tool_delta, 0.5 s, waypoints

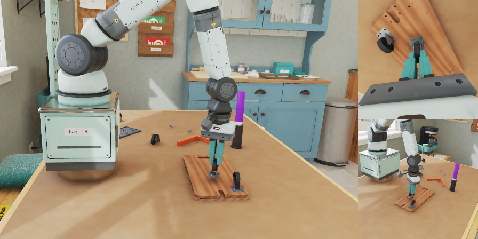R 128 374 932, 0 100 0, -94 0 33, 11. Camera 453, 1 26 97, 100 -4 0

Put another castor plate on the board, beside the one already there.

R572522489500500451489
